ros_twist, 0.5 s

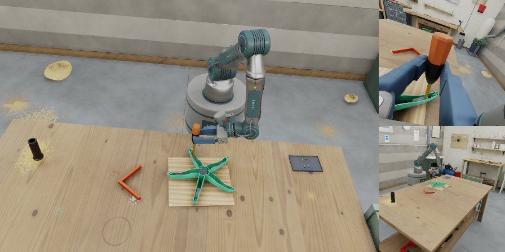R 409 -109 167, 0 -97 -24, -100 0 0, 31. Base. Camera 1503 -129 1283, -71 -1 -70, -6 100 6

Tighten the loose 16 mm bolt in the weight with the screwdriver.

twist: {linear: {x: 0.019, y: 0.010, z: 0.010}, angular: {x: -0.06, y: 0.14, z: 0.00}}
gripper: {position: 0.022}
cmd_vel: {linear: {x: 0.000, y: 0.000}, angular: {z: 0.000}}
